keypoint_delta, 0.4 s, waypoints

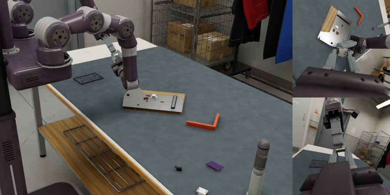R -136 616 1688, -36 -27 89, 85 -48 20, 24. L -156 592 1698, 51 78 -36, -1 -42 -91, 31. Base. Camera 845, 1 45 89, 100 -2 0

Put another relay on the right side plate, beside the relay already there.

R500500500505497501494503498 L504506498500501503500498495
